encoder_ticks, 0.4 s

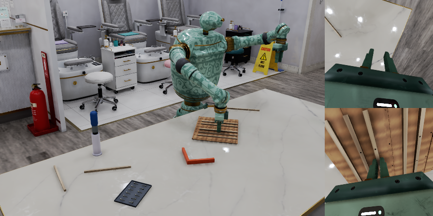R joints 105 38 -125 59 -83 79 129, 598 -353 25, -9 11 -99, -62 77 15, 8. L joints 113 67 -77 106 156 -142 -83, 463 360 283, 0 0 -100, 0 100 0, 30. Torso joints 238. Base. Camera 1692 -1598 816, -73 57 -38, 61 79 0
3242,2484,629,2714,1098,2950,3520,8,3331,2806,1166,3252,3827,428,1107,30,238,0,0,2048

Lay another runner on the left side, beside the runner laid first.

3254,2493,619,2759,1069,2913,3577,0,3332,2805,1166,3251,3827,427,1108,30,238,0,0,2048
